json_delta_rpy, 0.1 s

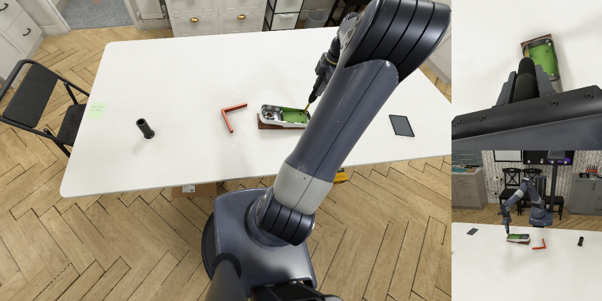R 510 -267 164, 0 1 -100, -99 10 0, 30. Base. Camera 5 147 676, 46 -4 -88, -10 -100 0

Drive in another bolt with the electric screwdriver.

{"arm": {"position": {"x": -0.2, "y": 0.0, "z": 2.5}, "grip": 0.00}}
